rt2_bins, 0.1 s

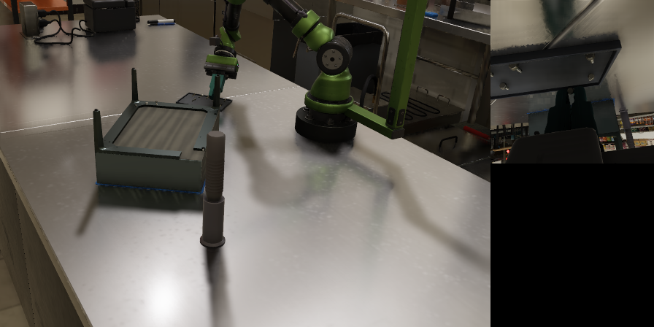R 191 -298 34, 52 51 -69, -71 71 -1, 6. Camera 977 1098 604, -49 -75 -44, -85 52 5

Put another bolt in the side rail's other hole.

0 125 130 140 121 129 131 255
